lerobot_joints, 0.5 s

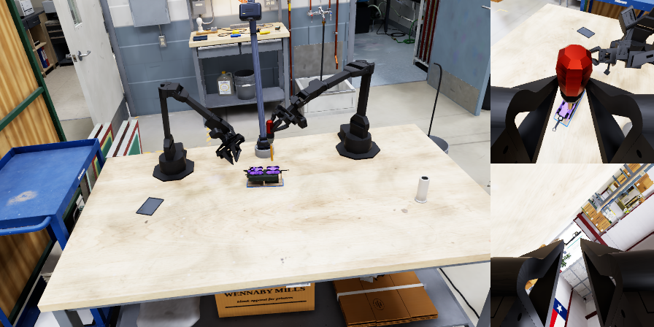R joints 84 5 131 -85 70 -6, 283 -161 146, 95 8 -30, 13 78 62, 20. L joints 64 -5 105 14 26 163, 259 16 268, 26 -78 -57, -95 -32 0, 30. Camera 1719 -132 1003, -85 1 -52, 7 99 -9
{"right_j1.pos": 84.2, "right_j2.pos": 4.9, "right_j3.pos": 130.9, "right_j4.pos": -85.1, "right_j5.pos": 70.3, "right_j6.pos": -6.3, "right_grip.pos": 30, "left_j1.pos": 63.8, "left_j2.pos": -5.2, "left_j3.pos": 104.6, "left_j4.pos": 14.4, "left_j5.pos": 25.9, "left_j6.pos": 162.6, "left_grip.pos": 46}

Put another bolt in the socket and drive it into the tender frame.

{"right_j1.pos": 67.5, "right_j2.pos": 3.1, "right_j3.pos": 128.6, "right_j4.pos": -71.4, "right_j5.pos": 69.5, "right_j6.pos": 16.9, "right_grip.pos": 38, "left_j1.pos": 63.4, "left_j2.pos": -5.2, "left_j3.pos": 105.8, "left_j4.pos": 15.2, "left_j5.pos": 24.6, "left_j6.pos": 161.8, "left_grip.pos": 30}
